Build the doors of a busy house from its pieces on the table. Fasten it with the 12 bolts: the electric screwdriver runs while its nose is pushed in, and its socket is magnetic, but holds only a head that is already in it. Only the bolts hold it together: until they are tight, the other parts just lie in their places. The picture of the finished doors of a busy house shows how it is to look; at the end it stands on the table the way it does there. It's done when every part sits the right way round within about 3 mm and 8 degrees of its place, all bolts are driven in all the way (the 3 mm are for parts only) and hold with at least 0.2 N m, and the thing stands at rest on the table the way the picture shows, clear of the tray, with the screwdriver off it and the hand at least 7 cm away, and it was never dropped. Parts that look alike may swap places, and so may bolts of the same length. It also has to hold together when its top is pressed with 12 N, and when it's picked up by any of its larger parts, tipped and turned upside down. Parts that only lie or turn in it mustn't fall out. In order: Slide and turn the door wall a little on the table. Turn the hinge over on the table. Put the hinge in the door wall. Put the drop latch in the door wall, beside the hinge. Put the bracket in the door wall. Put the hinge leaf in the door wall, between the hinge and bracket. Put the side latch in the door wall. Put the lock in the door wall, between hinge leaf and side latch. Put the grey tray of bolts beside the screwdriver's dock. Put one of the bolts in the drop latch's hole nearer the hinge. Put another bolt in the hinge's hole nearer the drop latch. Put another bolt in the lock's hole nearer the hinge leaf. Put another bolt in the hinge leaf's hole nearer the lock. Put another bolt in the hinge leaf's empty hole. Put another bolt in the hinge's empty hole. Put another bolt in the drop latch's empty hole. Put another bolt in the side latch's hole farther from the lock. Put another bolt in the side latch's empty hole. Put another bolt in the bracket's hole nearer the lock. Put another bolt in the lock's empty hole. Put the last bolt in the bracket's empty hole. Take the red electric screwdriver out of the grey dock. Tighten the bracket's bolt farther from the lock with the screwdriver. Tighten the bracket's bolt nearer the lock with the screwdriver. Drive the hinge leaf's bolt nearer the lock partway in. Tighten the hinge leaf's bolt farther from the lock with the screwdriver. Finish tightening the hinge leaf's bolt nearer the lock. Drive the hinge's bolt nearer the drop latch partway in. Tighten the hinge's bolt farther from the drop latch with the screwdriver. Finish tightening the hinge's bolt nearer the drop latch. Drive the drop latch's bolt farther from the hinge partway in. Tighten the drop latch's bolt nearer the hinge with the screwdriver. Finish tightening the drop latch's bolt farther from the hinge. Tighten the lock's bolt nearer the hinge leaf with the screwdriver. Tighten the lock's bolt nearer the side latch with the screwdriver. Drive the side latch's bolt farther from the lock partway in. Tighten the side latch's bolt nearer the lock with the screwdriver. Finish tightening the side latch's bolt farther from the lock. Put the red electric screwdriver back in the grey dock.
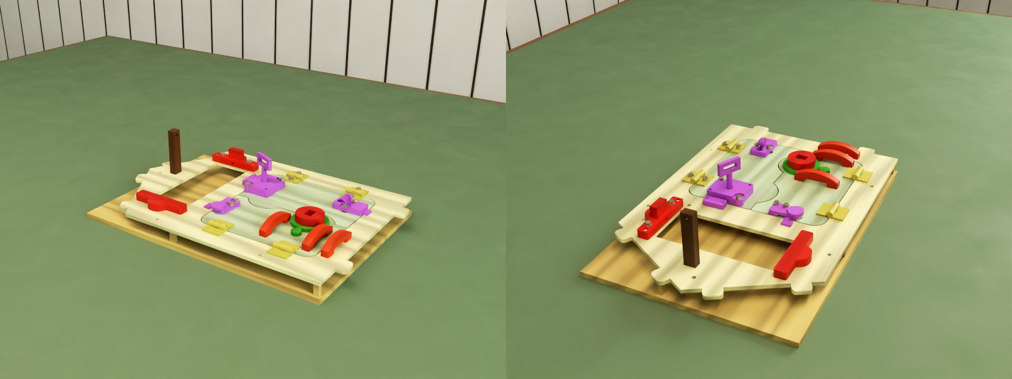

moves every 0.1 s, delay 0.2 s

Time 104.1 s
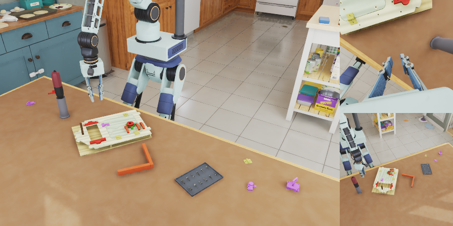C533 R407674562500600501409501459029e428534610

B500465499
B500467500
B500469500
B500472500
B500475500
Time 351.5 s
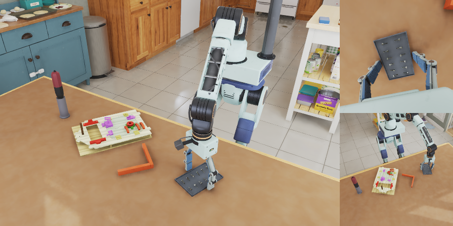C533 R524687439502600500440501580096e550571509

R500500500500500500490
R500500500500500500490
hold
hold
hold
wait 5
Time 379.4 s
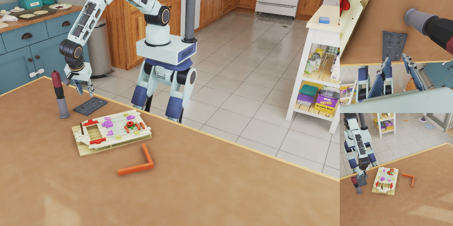C533 R400666557496588547401491509040e444553584

R506502500511486498500
R506503500510486498500
R507504500510485499500
R508504501510485499500
R508504500510485500500
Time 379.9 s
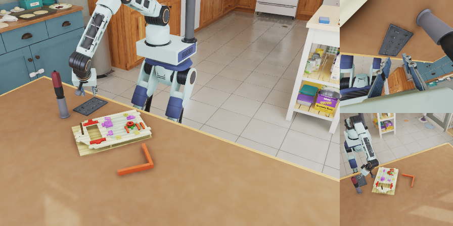C533 R403668557486578561401495484040e447559578

R507504500509485500500
R508505501508484501500
R508505501508484502500
R508505501507484502500
R507506501507484503500
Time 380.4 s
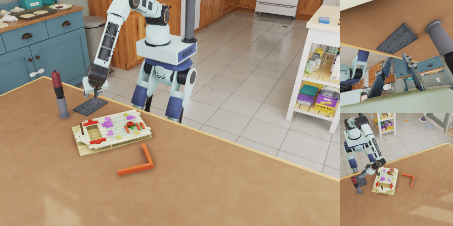C533 R408670558464566566412500452040e457563571

R507506501507484504500
R507508501506484505500
R507508502505485505500
R506507502505487505500
R505507501504490505500
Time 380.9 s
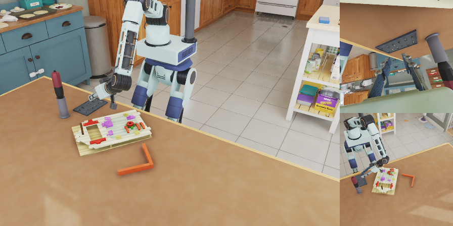C533 R412674559440554559431502428041e469565568

R503506500503492504500
R502505501502494503500
R502507501501497502500
R501508499500498501500
R500505499
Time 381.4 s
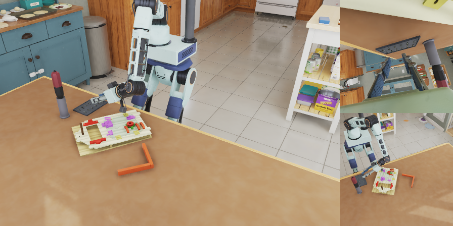C533 R414678559429547553441501419040e476569565

hold
hold
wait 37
R500501500500500500470
R499502501
R498504501
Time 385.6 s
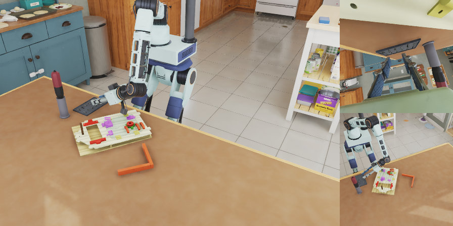C533 R414679559428547552442501419040e476569565

R498505501501499500500
R498505501
R498504501
R497504501500499500500
R498505501
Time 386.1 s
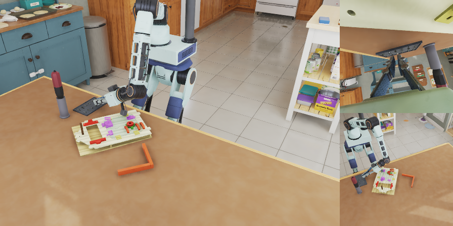C533 R413681560428546552443502418011e476571564

R498505501
R498505501
R497504502
R498504501500499500500
R498504501
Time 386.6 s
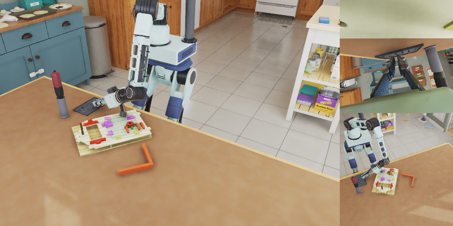C533 R412684561427546551443502418010e476573563

R498504501
R497503501
R498502501
hold
hold
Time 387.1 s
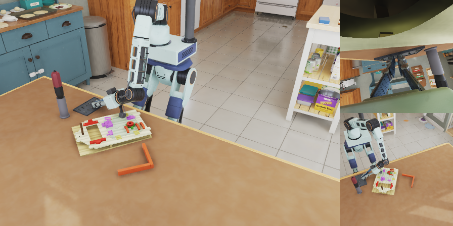C533 R410686561427546550444502417010e475575563

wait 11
R499501500
hold
R499502500
hold
hold
R499501500500500500500
hold
hold
R499501500500500500497
hold
hold
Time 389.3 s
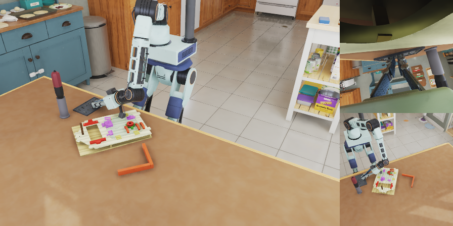C533 R410686561427546551444502417010e475575563

hold
R500501500500500500497
hold
hold
hold
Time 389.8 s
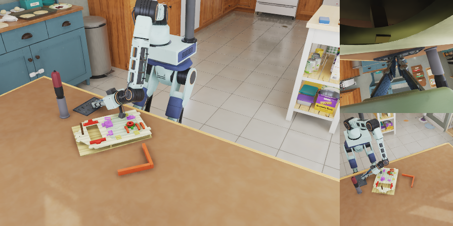C533 R410686561427545551444502417007e475575563

hold
Re505501499
hold
hold
hold
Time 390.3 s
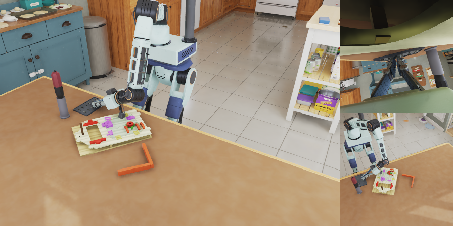C533 R410686561427545551444502417006e476575563

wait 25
R500496500
R501490500499500499500
R504483498496501497500
R508479495493501495500
R513479491489502492500
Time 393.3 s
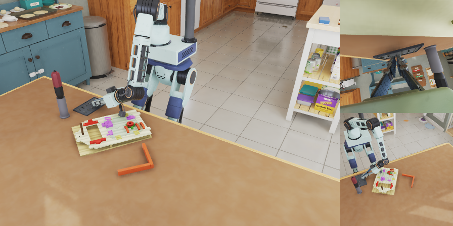C533 R410683561427547550444501417006e477573563

R517481489486503490500
R517484488485503489500
R518486488486503489500
R518489488486504489500
R518491487486504489500
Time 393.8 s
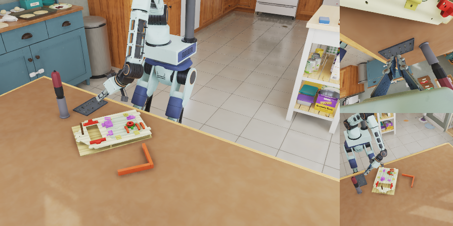C533 R419673555439569539440492420006e474552574

R517492488486504489500
R518493488486504488500
R518493488486504487500
R518494488487504487500
R519495489487504487500
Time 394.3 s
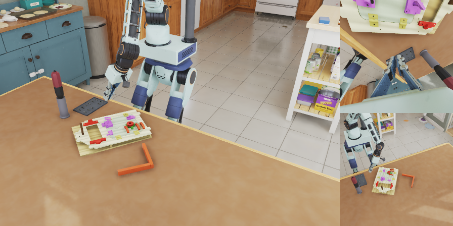C533 R430667548461590519431485429006e468536589

R518496489487504487500
R518498489487505487500
R518499488488505486500
R518500488488505486500
R517501488488505486500
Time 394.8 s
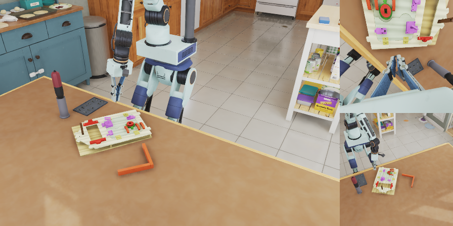C533 R440665542485599498422487439006e461529599

R517504489488504486500
R516505490489504486500
R514507492491504488500
R511509493493503490500
R508511495495502492500
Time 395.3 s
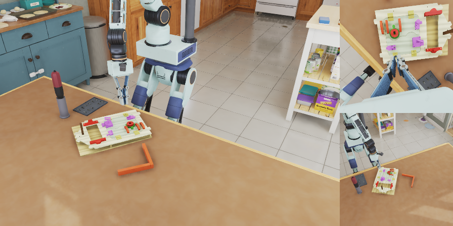C533 R448666537506598480415494448006e451529605

R505512496496501494500
R503511498
R501510500
R501506500
hold
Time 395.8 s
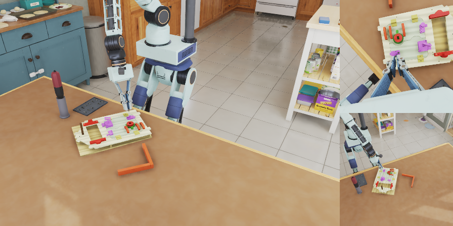C533 R451672535516595472413500450006e440535606

R500500500
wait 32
R500502500
R500504499
R500506498499501500500
R500506498
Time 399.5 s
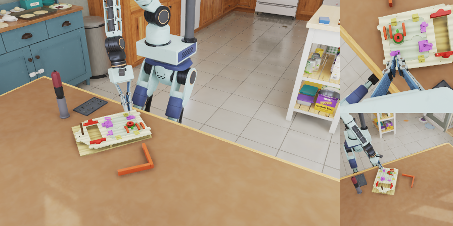C533 R451674535516595472413500450006e439536604

R500505499
R500503499
R500502499
R500502500
hold
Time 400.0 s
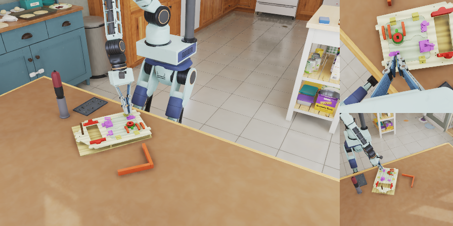C533 R451676534516595471413499451006e438538603

hold
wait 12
R500501500
R500503500
R500503500
hold
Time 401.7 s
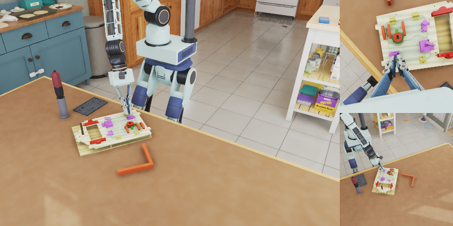C533 R451677534516595471413499451006e438538603

R500500500
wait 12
R500502500
R500504500
hold
R500501500
